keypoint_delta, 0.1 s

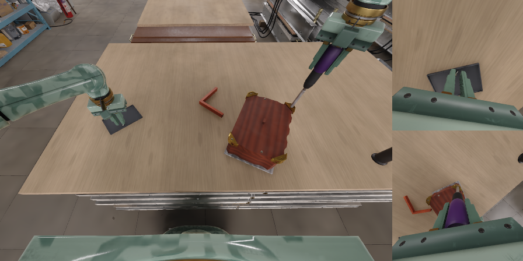R 370 270 408, 0 100 0, 79 0 -61, 34. L -309 490 375, 0 100 1, -98 0 -21, 12. Base. Head 0 56. Camera 535, 0 83 56, 100 0 0

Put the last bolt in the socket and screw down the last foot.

R501499500508499495492499507 L500500500 B500500500 E501500
